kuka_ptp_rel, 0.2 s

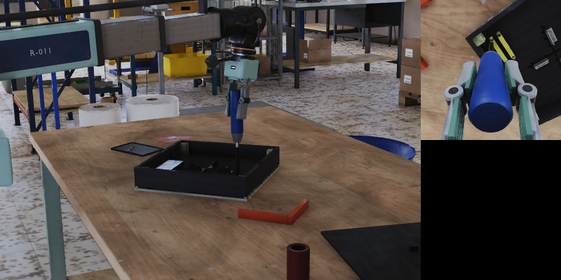R joints -13 92 140 140 0 -102 -1, 732 161 217, -17 -4 -99, -25 97 0, 31. Torso joints 685. Base. Camera 16 -1396 583, 37 90 -25, 92 -39 -2

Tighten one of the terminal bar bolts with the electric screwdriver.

PTP_REL {A1 0.05, A2 -0.32, A3 -1.9, A4 -1.9, A5 -0.01, A6 0.31, A7 -0.05}
GRIP(21.5)
